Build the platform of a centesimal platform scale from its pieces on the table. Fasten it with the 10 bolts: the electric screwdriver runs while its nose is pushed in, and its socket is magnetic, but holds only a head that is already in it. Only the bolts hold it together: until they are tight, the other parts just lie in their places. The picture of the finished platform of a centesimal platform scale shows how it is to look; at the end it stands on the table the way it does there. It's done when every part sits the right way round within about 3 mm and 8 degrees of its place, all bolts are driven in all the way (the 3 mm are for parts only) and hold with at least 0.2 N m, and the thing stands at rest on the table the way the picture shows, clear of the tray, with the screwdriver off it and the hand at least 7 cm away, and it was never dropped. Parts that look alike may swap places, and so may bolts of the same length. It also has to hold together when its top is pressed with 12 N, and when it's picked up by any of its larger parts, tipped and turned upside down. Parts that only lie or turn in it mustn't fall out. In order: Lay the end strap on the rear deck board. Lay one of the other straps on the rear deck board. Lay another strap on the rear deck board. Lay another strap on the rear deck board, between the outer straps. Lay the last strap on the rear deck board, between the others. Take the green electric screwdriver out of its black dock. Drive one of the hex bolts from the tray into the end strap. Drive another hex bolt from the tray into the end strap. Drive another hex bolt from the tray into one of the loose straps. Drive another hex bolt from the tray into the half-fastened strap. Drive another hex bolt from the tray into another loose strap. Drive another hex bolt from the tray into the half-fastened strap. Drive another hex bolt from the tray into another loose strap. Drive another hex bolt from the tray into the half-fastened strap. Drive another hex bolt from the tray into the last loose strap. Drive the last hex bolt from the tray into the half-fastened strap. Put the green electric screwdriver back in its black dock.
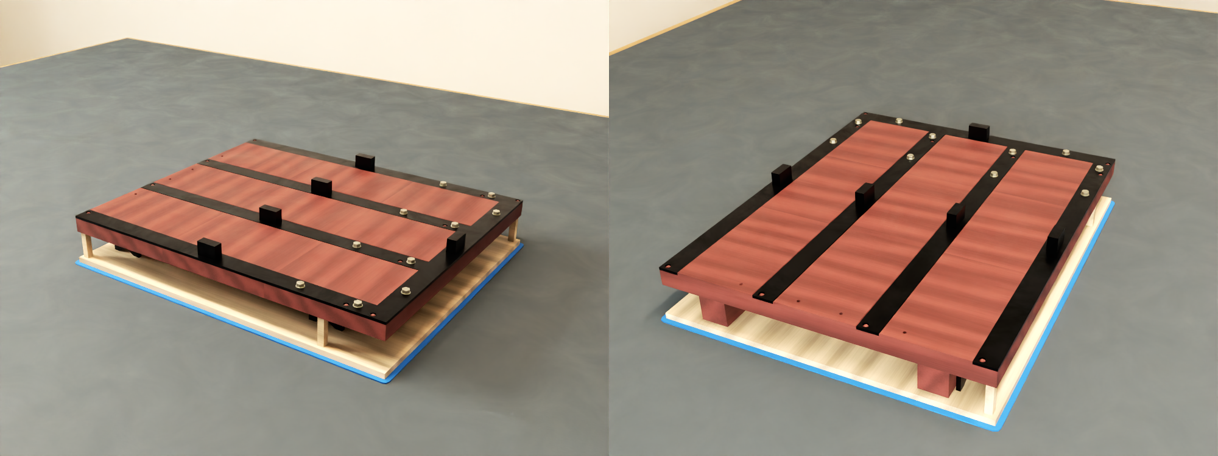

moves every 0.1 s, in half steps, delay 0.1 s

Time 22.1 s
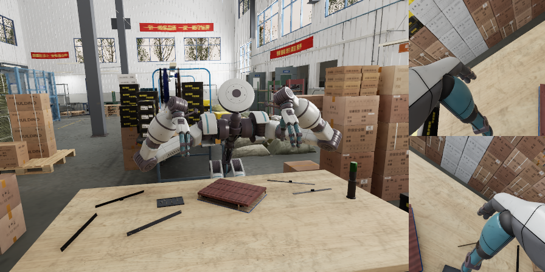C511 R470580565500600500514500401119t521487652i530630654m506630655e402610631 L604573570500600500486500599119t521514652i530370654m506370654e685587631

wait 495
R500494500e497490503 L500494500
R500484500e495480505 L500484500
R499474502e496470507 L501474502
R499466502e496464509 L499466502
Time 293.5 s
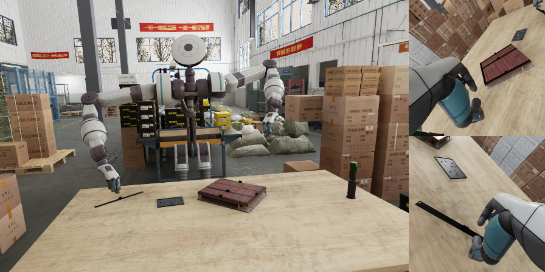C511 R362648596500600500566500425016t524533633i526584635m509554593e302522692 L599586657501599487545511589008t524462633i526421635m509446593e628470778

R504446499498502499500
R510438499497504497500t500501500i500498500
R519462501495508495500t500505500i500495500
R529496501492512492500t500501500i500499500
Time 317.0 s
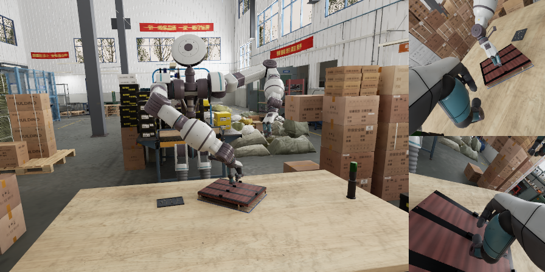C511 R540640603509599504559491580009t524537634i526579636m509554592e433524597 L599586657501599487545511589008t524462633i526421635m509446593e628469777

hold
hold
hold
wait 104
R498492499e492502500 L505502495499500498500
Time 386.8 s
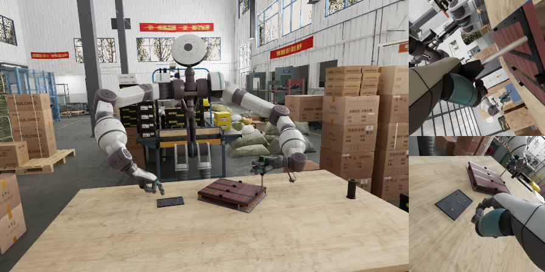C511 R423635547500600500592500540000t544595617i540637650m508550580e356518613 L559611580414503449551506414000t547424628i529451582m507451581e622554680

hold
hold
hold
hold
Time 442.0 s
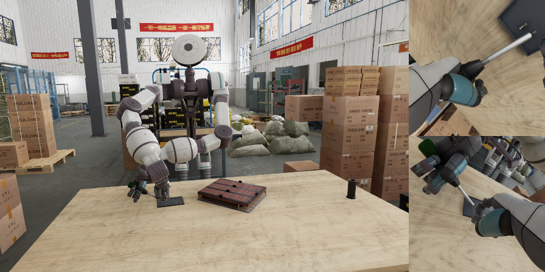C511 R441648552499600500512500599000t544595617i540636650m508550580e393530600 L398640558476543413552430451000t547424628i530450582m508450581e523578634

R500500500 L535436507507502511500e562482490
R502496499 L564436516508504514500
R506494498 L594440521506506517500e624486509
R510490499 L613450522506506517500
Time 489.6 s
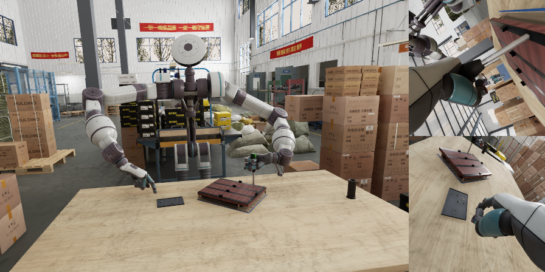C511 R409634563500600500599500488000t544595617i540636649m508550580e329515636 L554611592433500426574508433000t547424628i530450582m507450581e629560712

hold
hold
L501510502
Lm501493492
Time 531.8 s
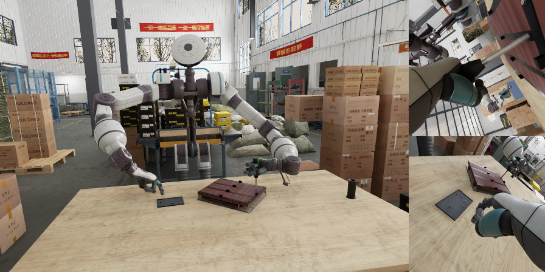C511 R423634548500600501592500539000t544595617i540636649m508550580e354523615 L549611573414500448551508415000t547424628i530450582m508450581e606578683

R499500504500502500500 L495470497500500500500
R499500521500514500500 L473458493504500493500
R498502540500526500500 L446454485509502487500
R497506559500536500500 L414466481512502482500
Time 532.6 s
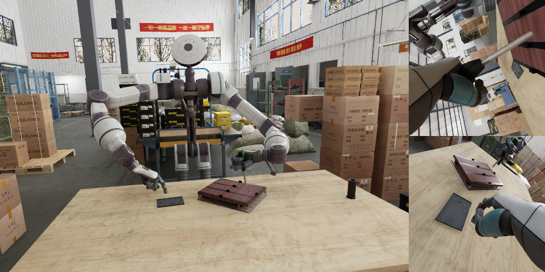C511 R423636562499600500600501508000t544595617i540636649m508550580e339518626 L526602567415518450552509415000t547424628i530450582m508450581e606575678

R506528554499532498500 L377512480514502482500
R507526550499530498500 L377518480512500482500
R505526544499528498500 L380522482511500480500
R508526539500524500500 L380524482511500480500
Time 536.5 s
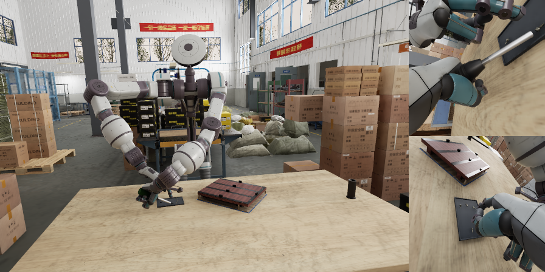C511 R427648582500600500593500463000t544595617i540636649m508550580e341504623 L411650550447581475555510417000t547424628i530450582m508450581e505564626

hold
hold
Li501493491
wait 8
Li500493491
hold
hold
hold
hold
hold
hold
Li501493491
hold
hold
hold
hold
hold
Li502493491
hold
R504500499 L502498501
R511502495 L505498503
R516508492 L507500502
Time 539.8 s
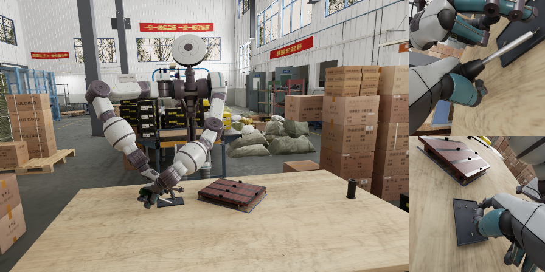C511 R431650580500600500593500463000t544595617i540636649m508550580e345506620 L412651551447581474556510417000t548424628i530450581m508450581e508565626

R504522501 L501502504
R502518501 L501504502
R501514502 L501504502
R500510500 L504504501
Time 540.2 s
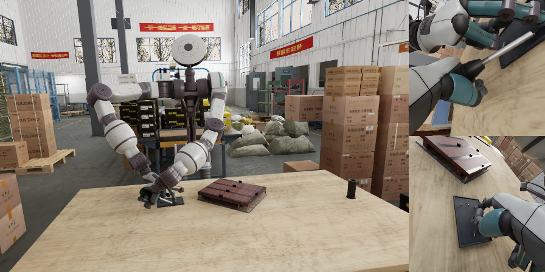C511 R432655580500600500593500463000t544595617i540637649m508550580e347510619 L412651552447581474555510417000t548424628i530450582m508450581e509565627

Ri501499501 L505504503
Li500493491
Ri501498501 L503498503
L504496501
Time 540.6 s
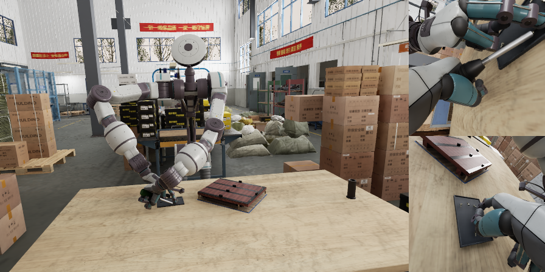C511 R432656580501600500593499462000t544595617i540638649m508550580e346512620 L413652552447581475555510417000t548424628i530450582m508450581e510566627

L504498501
R500504500501498502500i501497501 L502496501
L502496501
R499500502 L502496501
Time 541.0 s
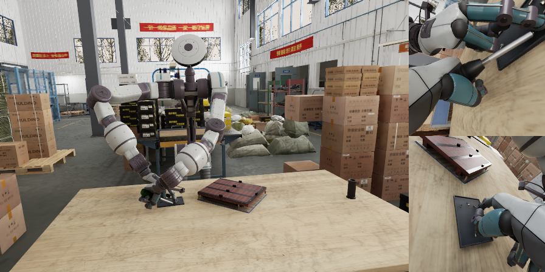C511 R433656580501600500593499463000t544595617i540637649m508550580e345513620 L413652553447581475556510417000t547424628i529450582m508450581e511566627

R501494504 L502494499i501493491
R501486504i500497501 L501492498
R497478505 L498488499
R489472507i499500500 L496486499
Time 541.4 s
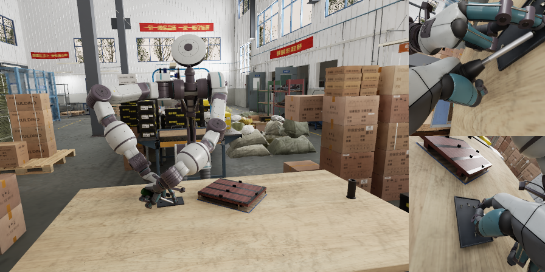C511 R432655581501600500593499463000t544595617i541635650m508550580e346511620 L414651552447581475555510417000t547424628i529450582m508450581e513566627

R481472507i500502499 L493484498
R477476506i500502499 L493486498i502493491
R476482504 L495490497
R482488503 L497494497
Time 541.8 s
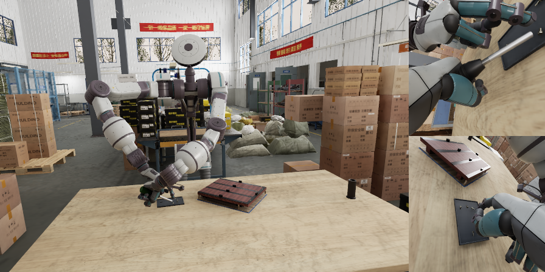C511 R429649582500600500593500463000t544595617i540636650m508550580e343505622 L412648552447581474555510417000t547424628i530450582m508450581e512565626

R492494502
hold
hold
R500500500
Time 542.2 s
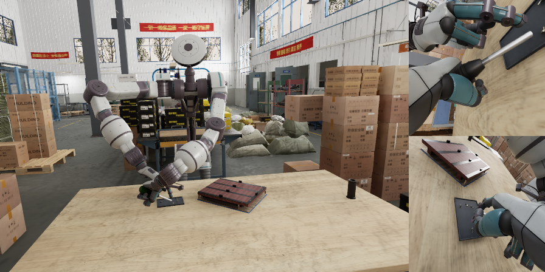C511 R427647582500600500593500463000t544595617i540636649m508550580e340505624 L412648551447581475555510417000t548424628i530450581m508450581e512564626

hold
Li501493491
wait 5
Li500493491
hold
hold
hold
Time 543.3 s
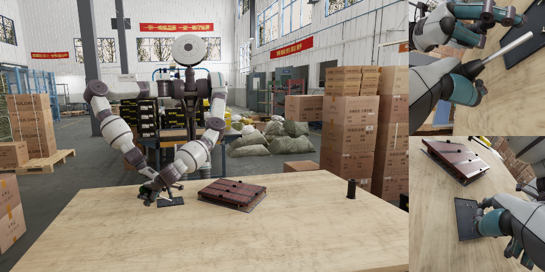C511 R427647582500600500593500463000t544595617i540636649m508550580e340505624 L412648551447581475555510417000t547424628i529450582m508450581e512564626

hold
hold
Li501493491
hold
R500500500
hold
hold
hold
Li502493491
hold
hold
hold
hold
hold
hold
Li501493491
hold
hold
hold
hold
hold
hold
Li500493491
hold
hold
hold
hold
Li501493491
hold
hold
hold
hold
hold
hold
Li502493491
hold
hold
hold
hold
hold
Li501493491
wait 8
Li500493491
hold
hold
hold
hold
Li501493491
hold
hold
hold
hold
hold
hold
Li502493491
hold
hold
hold
hold
Li501493491
hold
hold
hold
hold
hold
hold
L503492497499498498500
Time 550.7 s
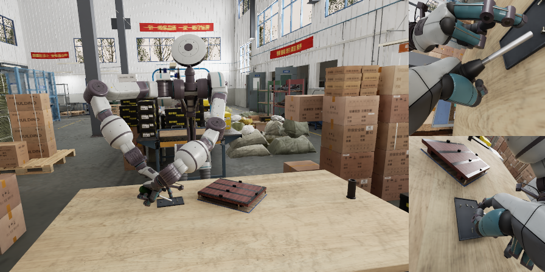C511 R427648582500600500593500463000t544595617i540636649m508550580e340505624 L412648551447581475555510417000t548424628i530450581m508450581e512564626

L507482494499492496500
L518474481496484493500
L534468464493472487500i500493491
L553462449492460484500e592464480
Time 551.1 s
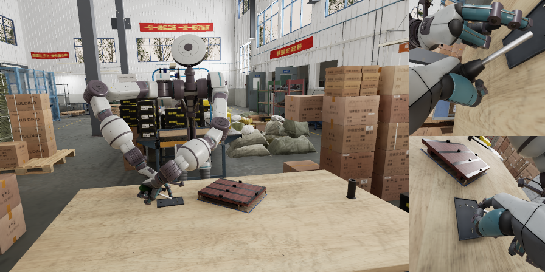C511 R427647582500600500593500463000t544595617i540636649m508550580e340505624 L414645549451582470561507421000t548424628i530450581m508450581e518564625

L570456443491452480500
L582454443492450477500
L590454448492450477500i501493491
L595460450495450474500
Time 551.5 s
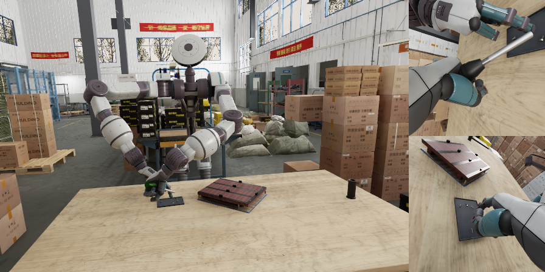C511 R427647582500600500593500463000t544595617i540636649m508550580e340505624 L431636536480585451585490448000t547424628i529450582m508450581e537553620

L598462454499450473500
L598462456503452472500
L601466461505452470500
L601472467508450469500e492418484
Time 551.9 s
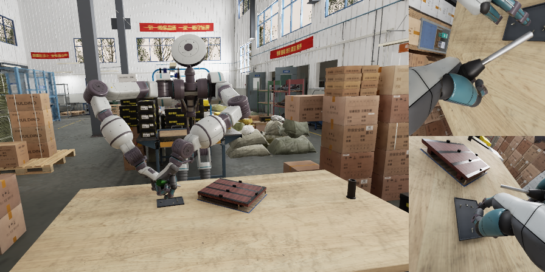C511 R427647582500600500593500463000t544595617i540636649m508550580e340505624 L453628526515584448594472481000t547424628i529450582m508450581e546532614

L603478475512450468500
L605486481516450467500
L600496488519452468500i502493491
L584506497518458473500
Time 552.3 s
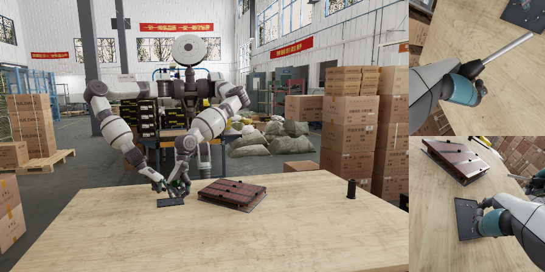C511 R427648582500600500593500463000t544595617i540636649m508550580e340505624 L477625521549580466587451511000t547424628i529450582m508450581e544519612

L561518505517464477500
L539524508514474484500
L517524508510486491500
L505516505
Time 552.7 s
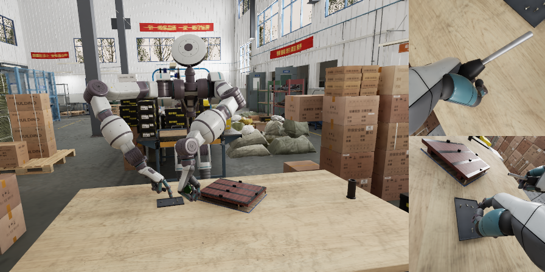C511 R427648582500600500593500463000t544595617i540636649m508550580e340505624 L489628522565575486576439523000t548424628i530450581m508450581e537520611

L499506504502498499500i501493491
L499500502
hold
hold
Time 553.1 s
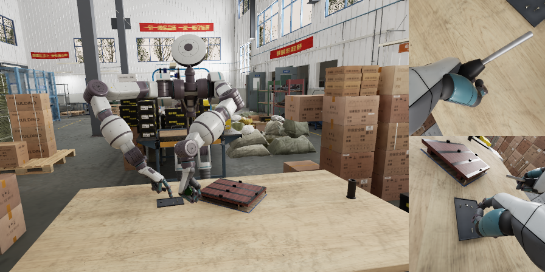C511 R427647582500600500593500463000t544595617i540636649m508550580e340505624 L490630523567574489574437524000t548424628i530450581m508450581e535522611

L500500500501500502500
hold
hold
hold
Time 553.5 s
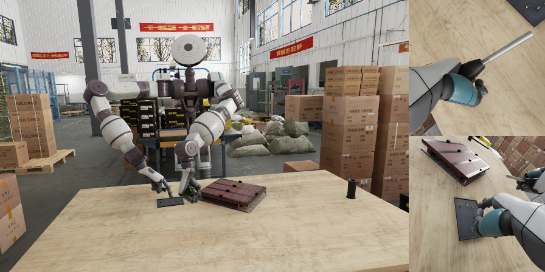C511 R427647582500600500593500463000t544595617i540636649m508550580e340505624 L490630523567574489574437524000t548424628i530450581m508450581e535522611

hold
L499498502501500502500
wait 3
Li500493491
hold
hold
Li501493491
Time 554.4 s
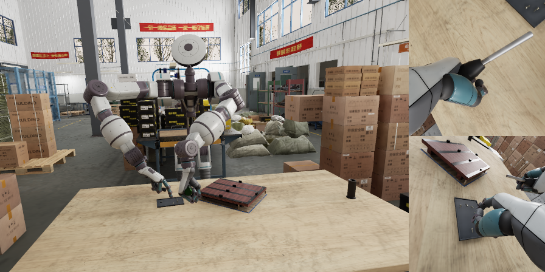C511 R427648582500600500593500463000t544595617i540636649m508550580e340505624 L490630523566574489574437524000t547424628i530450581m508450581e536522611

hold
hold
hold
hold
hold
hold
hold
hold
hold
Li502493491
hold
hold
hold
hold
Li501493491
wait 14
Li500493491
hold
L500496500
L498484499499502504500i501493491
Re493506506 L492472500496504509500
R500498500500498500500 L474474505489508520500m500493492e542468503
R500498500500496500500e485518514 L453488510481512530500
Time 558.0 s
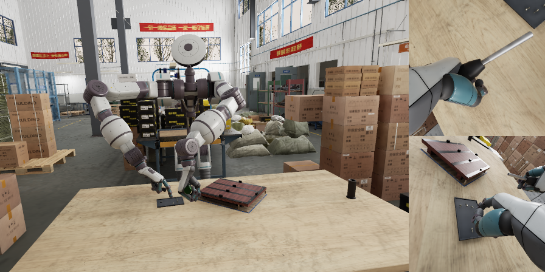C511 R427647582500600500593500463000t544595617i540636649m508550580e339505624 L489628523564575487576439524000t547424628i529450582m508450581e538520611

R499496496500490500500 L431512520477518537500
R495498495500484500500 L414538529476522541500e560548517
R491498490500482500500 L404552529476524543500e552582524
R493498487500482500500 L404558529478526541500e542616534
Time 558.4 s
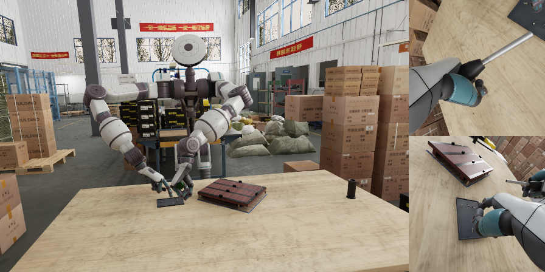C511 R426647582500600500595500470000t544595617i540636649m508550580e335512629 L475630526543585468590463522000t547424628i529450581m507450580e549521613

R496502491500482500500 L412562527479526539500e532636543
R496504493500482500500 L426562524480524536500i502493491
R498504494499486498500 L444550517481520530500
R499502496499490498500 L459540511485518522500
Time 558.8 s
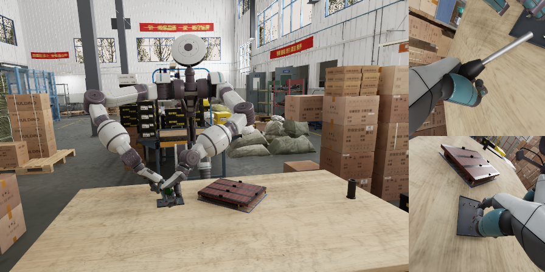C511 R425647580500600500599501483000t544595617i540636649m508550580e332519633 L455643530513586451599490508000t547424628i530450581m508450580e555544620

L479534507491512515500
L491524504496506509500
L499512502i501493491
hold
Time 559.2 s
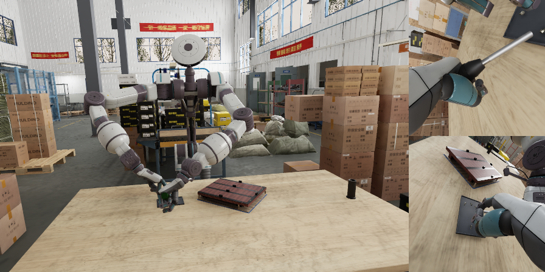C511 R425648579500600500599500488000t544595617i540636649m508550580e332521634 L449649531499583444600502500000t548424628i530450581m508450580e554551623

hold
hold
hold
hold
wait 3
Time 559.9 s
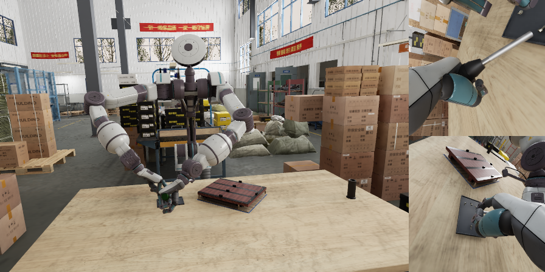C511 R425648579500600500599500487000t544595617i540636649m508550580e332521633 L449650531498583444600502500000t548424628i530450581m508450580e553552623

hold
L501498502501500498500
hold
hold
hold
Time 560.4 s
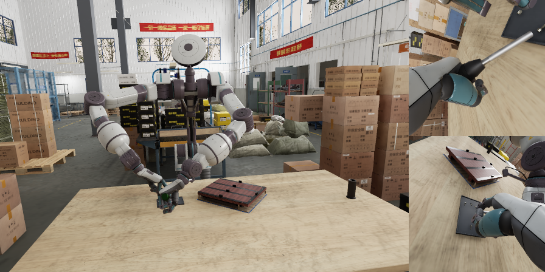C511 R425648579500600500599500487000t544595617i540636649m508550580e332521633 L449650531499583444600501500000t548424628i530450581m508450580e553552623

hold
hold
Lm500493493
Li500493491
hold
hold
hold
Li501493491
hold
hold
hold
hold
hold
Li502493491
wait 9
Li501493491
hold
hold
hold
hold
hold
R504502499
R512506497 L499500504
R520510497 L500502508
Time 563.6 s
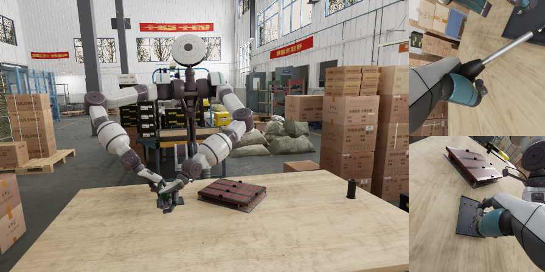C511 R426648579500600500599500487000t544595617i540636649m508550580e332521633 L449650531499583444600501500000t548424628i530450581m508450581e553552623

R522514496 L501504510
R518520497 L500504508
R512524499 L500506506i500493491
R506524500 L499508504
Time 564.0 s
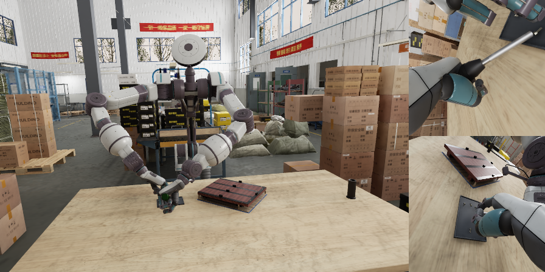C511 R430652578500600500599500488000t544595617i540636649m508550580e335523630 L449651533499583444600501500000t548424628i530450581m508450581e554553624

R502520499500500500500 L499506504
R500516500 L499504504
R500512500 L501504504
R499506498 L501504504
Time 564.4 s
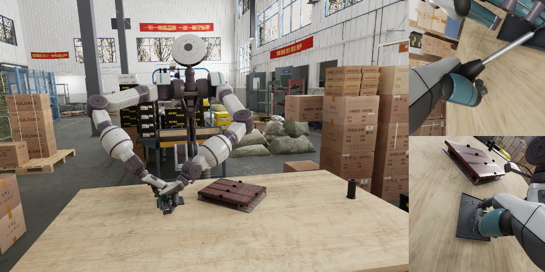C511 R430656578500600501599500488000t544595617i541637649m508550580e337526629 L449653533499583444600501500000t547424628i529450581m507450581e554554624

R500506500 L500502506i501493491
Ri499500501 L500500506
L502500506
L503500503i502493492
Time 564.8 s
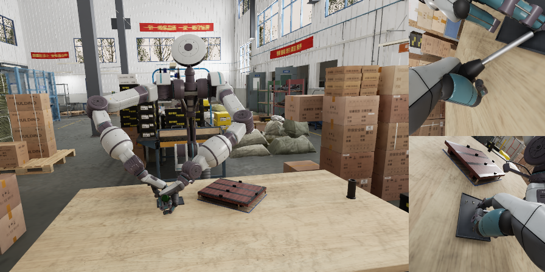C511 R430656578501600501599499488000t544595617i541637650m508550580e337527630 L449653535499583445600501500000t547424628i529450581m507450581e554555624

L502500506e507502502
R499504498i498499500
L501500504498500501500m501493493
R499500498 L501498502
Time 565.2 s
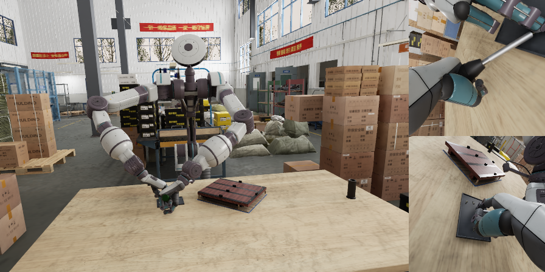C511 R430656578502600501599498488000t544595617i541637650m508550580e337528630 L449653535499583445600501500000t547424628i530450582m507450581e555554624

R498494501 L501496502
R496484501 L500492500
R492474500 L499488496
R486468502i499499500 L498484494i501493491
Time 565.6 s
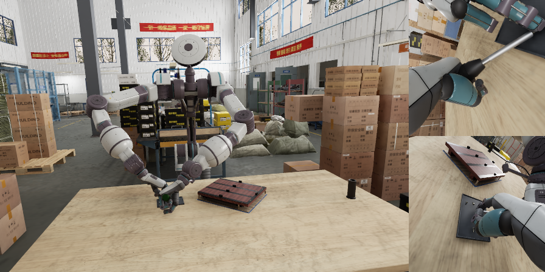C511 R430654579501600501599499488000t544595617i539636650m508550580e336526630 L449653535499583444600502500000t548424628i530450582m508450581e555555625

R480472503i501500500 L500484494m500493493e498486494
R478478504 L498486494
R480486503 L498488494
R488492501
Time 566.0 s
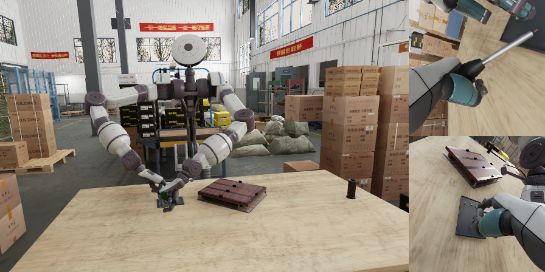C511 R426648579500600500599500487000t544595617i540636650m508550580e333521633 L449649534499583444600502500000t548424628i530450581m508450581e555553624

L500498500
L500498500m499493493
R500500500 L500498500
hold
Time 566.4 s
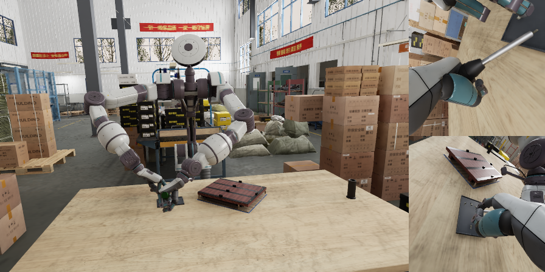C511 R425648579500600500599500488000t544595617i540636650m508550580e332521634 L449649533499583444600502500000t548424628i530450581m508450581e555553624

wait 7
Li500493491m500493492
hold
hold
Li501493491
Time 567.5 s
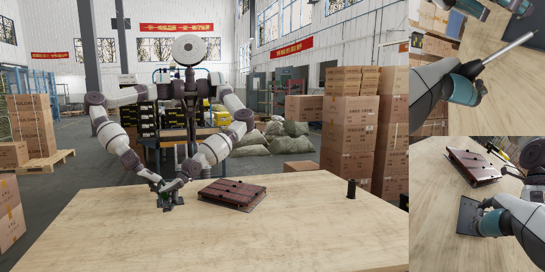C511 R425648579500600501599500488000t544595617i540636650m508550580e332521634 L448649533499583444600502500000t547424628i529450582m507450581e555553624

Lm501493493
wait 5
Li502493491
Lm500493492
hold
L501486502
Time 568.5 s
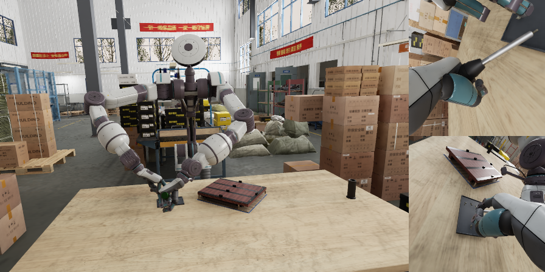C511 R425648579500600501599500488000t544595617i540636650m508550580e332521634 L449649533499583444600502500000t548424628i530450581m508450581e555553624

L501470502i501493491
L516458506502502499500e528470495
L533454516503504497500
R498498499 L560460524505508495500e562446500
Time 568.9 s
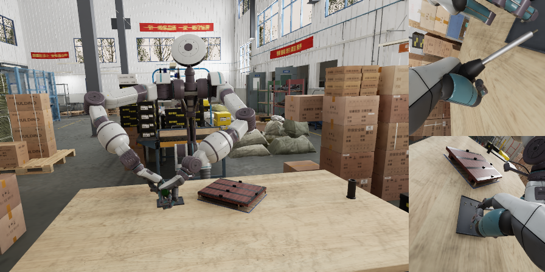C511 R425648579500600501599500488000t544595617i540636650m508550580e332521634 L449644534499583444600501499000t548424628i530450581m508450580e558550624

R497494497 L578470531505514495500
R495488495 L588480535505516497500e576452515
R494484493 L584486538505518497500
R489482490 L583486540502520499500
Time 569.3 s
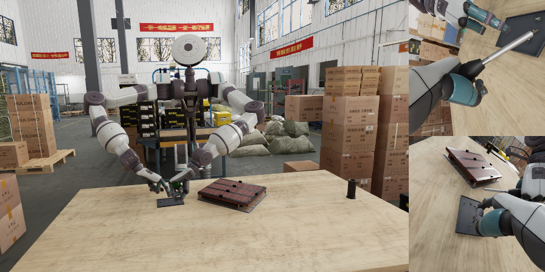C511 R424647578500600501599500488000t544595617i540636650m508550580e331520634 L464638540497584445600498491000t548424628i530450581m508450580e573540625

R487484489 L581484543501522502500m499493493
R486482487 L584484544499524502500
R486478485 L584482544495526505500
R483478484 L584480546492526508500
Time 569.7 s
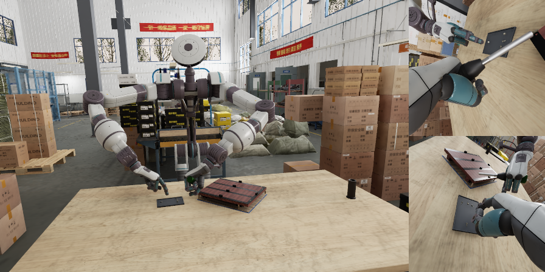C511 R421643576500600500599500488000t544595617i540636650m508550580e330519635 L481635548488583445597498476000t548424628i530450581m507450581e590542636

R481480484 L585478548488526511500
R479480483 L586468546483528513500i500493491
R478482481 L588460543477530516500m500493493
R478484479 L590448545470530518500
